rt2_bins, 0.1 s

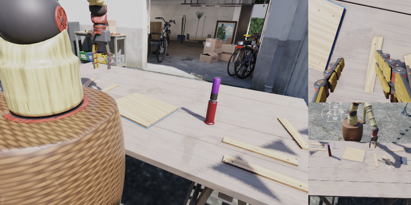R 561 304 191, -1 -1 -100, -22 97 -1, 62. Base. Camera -222 -411 437, 82 41 -41, 46 -89 4

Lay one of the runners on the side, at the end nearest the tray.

0 132 143 121 128 128 132 136 128 128 128
